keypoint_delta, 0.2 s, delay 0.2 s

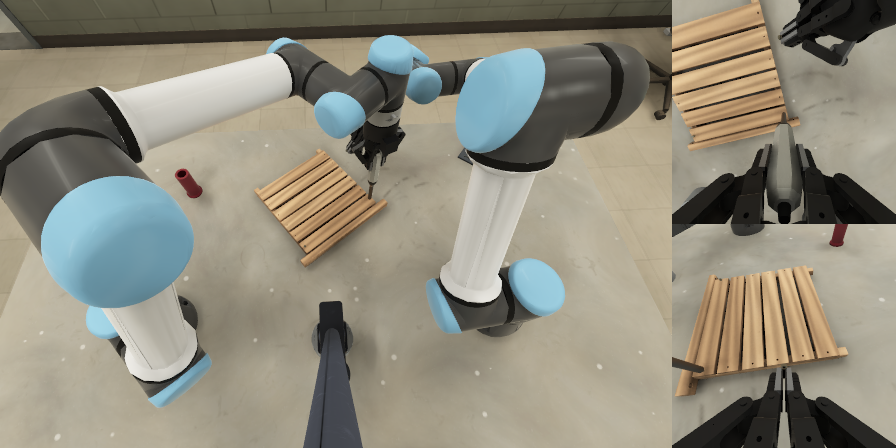R 52 741 636, -54 74 -41, -53 8 85, 2. L 98 631 496, 1 100 0, 90 -1 43, 27. Camera 844, 0 89 45, 100 0 0

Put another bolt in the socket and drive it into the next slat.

R439542494489480486490476475 L504501498489501496507500504
